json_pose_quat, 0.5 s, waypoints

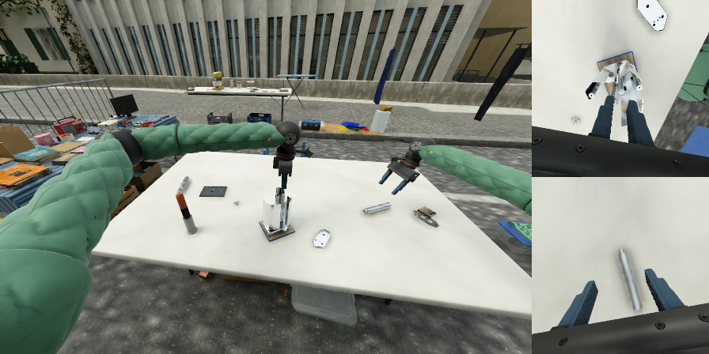R 894 -468 171, -9 34 -94, 93 37 4, 68. L 730 19 261, 1 0 -100, -100 -3 -1, 19. Base. Camera 153 9 685, 82 12 -56, 14 -99 0
{"right": {"position": [0.894, -0.468, 0.171], "rotation": [0.134, -0.548, -0.817, -0.117], "gripper": 0.068}, "left": {"position": [0.730, 0.019, 0.261], "rotation": [0.003, -0.719, 0.695, -0.002], "gripper": 0.019}, "base": [0.000, 0.000, 0.000]}

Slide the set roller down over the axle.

{"right": {"position": [0.904, -0.493, 0.151], "rotation": [0.134, -0.520, -0.840, -0.081], "gripper": 0.070}}
